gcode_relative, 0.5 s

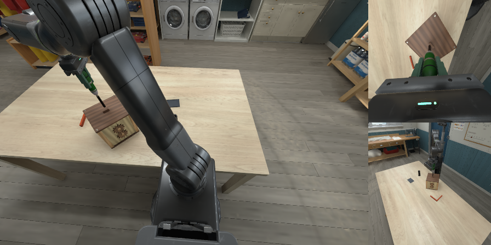R 370 458 365, -1 0 -100, -98 -21 0, 30. Base. Camera -96 7 742, 59 4 -81, 7 -100 0

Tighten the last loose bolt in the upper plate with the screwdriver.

G91 G1 X90.9 Y1.0 Z-2.5 A0.0 B0.0 C0.0 S14.0
